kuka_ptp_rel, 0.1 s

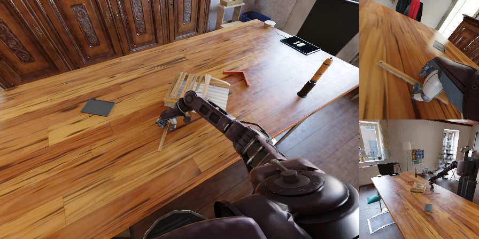R joints 32 33 -34 76 79 -65 -39, 506 -136 22, -16 20 -97, 59 80 7, 12, tips 14 22 90, 14 57 92, 5 37 62, -8 34 55, -18 33 50. Torso joints 668. Base. Head -24 53. Camera 119 -32 621, 55 -24 -80, -41 -91 0

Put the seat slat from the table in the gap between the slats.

PTP_REL {A1 -0.03, A2 -0.05, A3 -0.09, A4 -0.20, A5 0.04, A6 0.15, A7 -0.18}
SET_torso({t1 5.3})
